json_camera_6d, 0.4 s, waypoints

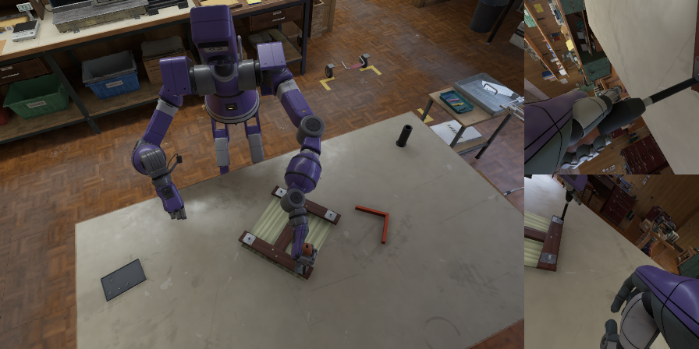R -292 139 1109, 4 61 79, 45 70 -56, 5, tips 17 33 107, 18 61 108, 6 44 74, -10 40 66. L 181 288 955, 76 64 -11, 62 -69 38, 0, tips 65 -96 79, 21 -29 72, 5 -25 64, -11 -25 58. Base. Camera 1119, -5 -61 -79
{"right": {"position": [-0.292, 0.139, 1.109], "rotation": [0.893, -0.379, 0.243, 0.448, 0.696, -0.561], "gripper": 0.005, "thumb": [0.017, 0.033, 0.107], "index": [0.018, 0.061, 0.108], "middle": [0.006, 0.044, 0.074], "ring": [-0.010, 0.040, 0.066]}, "left": {"position": [0.181, 0.288, 0.955], "rotation": [-0.166, 0.352, 0.921, 0.624, -0.686, 0.375], "gripper": 0.000, "thumb": [0.065, -0.096, 0.079], "index": [0.021, -0.029, 0.072], "middle": [0.005, -0.025, 0.064], "ring": [-0.011, -0.025, 0.058]}, "base": [0.000, 0.000, 0.000]}

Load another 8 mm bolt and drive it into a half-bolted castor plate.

{"right": {"position": [-0.293, 0.139, 1.109], "rotation": [0.893, -0.379, 0.243, 0.448, 0.696, -0.561], "gripper": 0.004, "thumb": [0.017, 0.033, 0.106], "index": [0.018, 0.061, 0.107], "middle": [0.007, 0.044, 0.074], "ring": [-0.010, 0.040, 0.066]}, "left": {"position": [0.181, 0.285, 0.952], "rotation": [-0.165, 0.342, 0.925, 0.630, -0.685, 0.366], "gripper": 0.000, "thumb": [0.064, -0.096, 0.080], "index": [0.021, -0.030, 0.069], "middle": [0.005, -0.030, 0.061], "ring": [-0.011, -0.028, 0.054]}, "base": [0.000, 0.000, 0.000]}
